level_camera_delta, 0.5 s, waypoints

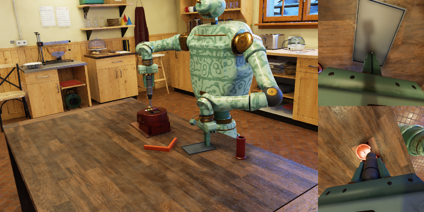R -82 375 1700, 0 100 0, 97 0 24, 36. L 203 600 1309, 0 100 0, -32 0 95, 2. Base. Camera 615, -2 29 96, 100 6 0

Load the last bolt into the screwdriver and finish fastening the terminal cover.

R500488500500500500490 L497476503500483500499 B500500500
